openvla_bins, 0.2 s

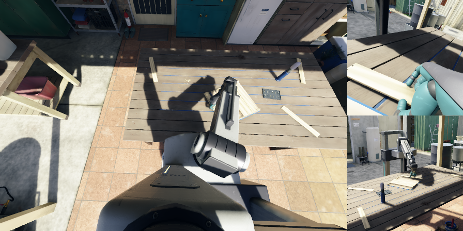R 345 -59 958, 22 62 75, -93 37 -4, 13, tips 17 25 104, 17 72 105, 7 33 70, -8 28 64, -17 31 57. Base. Camera 884, 0 -36 -93

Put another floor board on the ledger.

128 124 119 128 128 128 0 128 128 128 128 128 128 128 128 128 128 128 128 128 128 128 128 128 128
